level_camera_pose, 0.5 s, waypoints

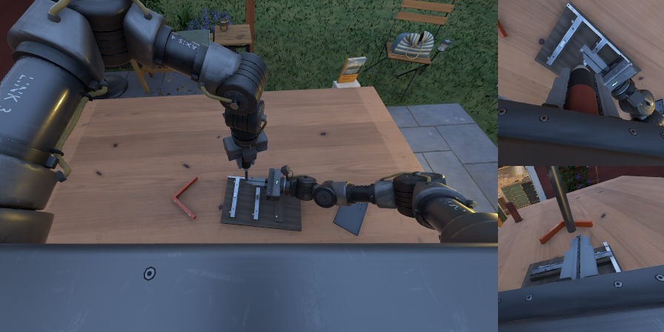R -1 660 311, -98 11 17, 17 0 99, 2. L -10 513 309, 0 100 1, 94 0 34, 31. Base. Head 0 60. Camera 756, 0 87 50, 100 0 0
R500665328402511517517500599002 L498628327500600501594500534031 B500500500 E500500

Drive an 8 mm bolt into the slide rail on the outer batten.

R500665328404521516517501599000 L498628327500600501594500534010 E501500
